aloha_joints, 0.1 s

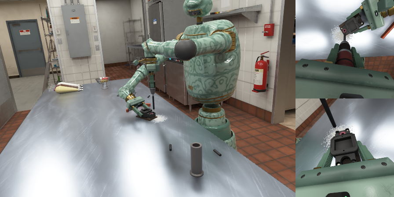R joints 70 7 -92 41 -64 84 -133, 482 45 26, -42 77 -48, 88 48 -1, 65. L joints 97 29 -88 111 125 -112 -79, 440 90 203, 1 0 -100, -29 -96 0, 34. Torso joints 292. Base. Camera 785 1241 480, -25 -93 -28, -96 28 -8
[1.701, 0.515, -1.533, 1.929, 2.178, -1.950, -1.383, 0.31, 1.217, 0.124, -1.602, 0.718, -1.115, 1.459, -2.315, 0.59, 0.292, 0.000, 0.000, 0.000]

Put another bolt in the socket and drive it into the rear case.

[1.696, 0.513, -1.533, 1.928, 2.173, -1.947, -1.384, 0.21, 1.215, 0.122, -1.602, 0.714, -1.115, 1.460, -2.317, 0.50, 0.292, 0.000, 0.000, 0.000]
